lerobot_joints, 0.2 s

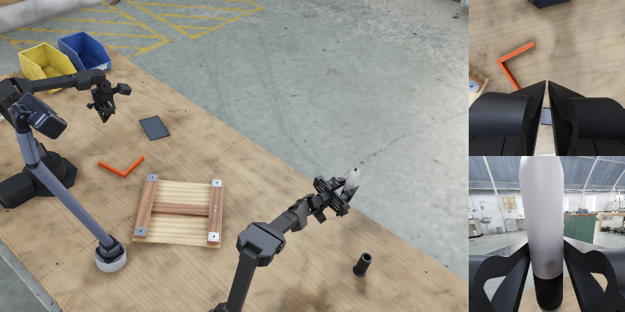R joints 7 8 107 -137 38 -38, 623 -489 300, 95 -31 6, -31 -95 0, 32. L joints 11 -19 117 0 82 -3, 310 420 185, 0 0 -100, 26 97 0, 3. Camera -453 -778 1339, 59 43 -69, 66 -74 10
{"right_j1.pos": 6.8, "right_j2.pos": 8.2, "right_j3.pos": 107.4, "right_j4.pos": -136.8, "right_j5.pos": 38.0, "right_j6.pos": -38.1, "right_grip.pos": 48, "left_j1.pos": 11.4, "left_j2.pos": -19.2, "left_j3.pos": 117.3, "left_j4.pos": 0.0, "left_j5.pos": 82.0, "left_j6.pos": -3.5, "left_grip.pos": 5}

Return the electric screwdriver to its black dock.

{"right_j1.pos": 2.4, "right_j2.pos": 8.3, "right_j3.pos": 107.2, "right_j4.pos": -134.7, "right_j5.pos": 38.4, "right_j6.pos": -40.2, "right_grip.pos": 32, "left_j1.pos": 11.5, "left_j2.pos": -19.2, "left_j3.pos": 117.3, "left_j4.pos": -0.1, "left_j5.pos": 81.9, "left_j6.pos": -3.5, "left_grip.pos": 5}
